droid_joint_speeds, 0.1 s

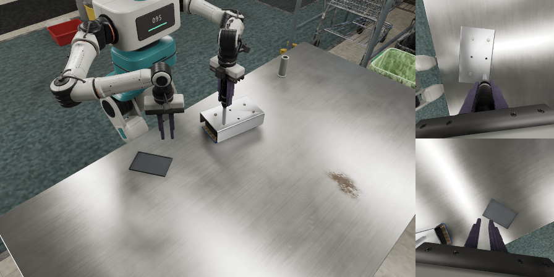R joints 81 53 -74 103 -93 100 -89, 459 -269 912, 0 0 -100, -68 -74 0, 22. L joints 87 0 -69 62 77 -106 145, 523 -17 957, 0 0 -100, 100 -8 0, 30. Torso joints 321. Base. Camera 1125 -832 1745, -46 54 -70, 76 65 1

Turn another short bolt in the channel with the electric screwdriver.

[0.00, -0.01, 0.00, -0.01, 0.00, 0.00, 0.00, 0.83, -0.01, 0.01, 0.00, 0.00, -0.01, 0.01, -0.01, 0.89, 0.000, 0.000, 0.000, 0.00]
